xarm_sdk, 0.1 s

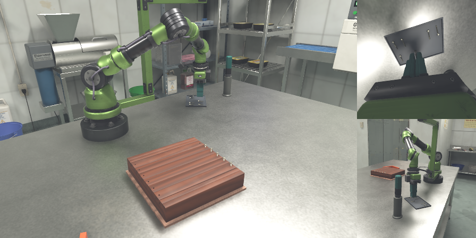R 7 474 45, -9 9 -99, -69 71 13, 6. Camera 847 -312 432, -72 56 -41, 62 78 -2
arm.set_servo_cartesian([7.3, 474.4, 45.3, 172.7, 0.1, -136.1])
arm.set_gripper_position(53)

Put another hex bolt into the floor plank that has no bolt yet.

arm.set_servo_cartesian([47.5, 440.0, 50.5, 173.7, -0.4, -144.0])
arm.set_gripper_position(0)
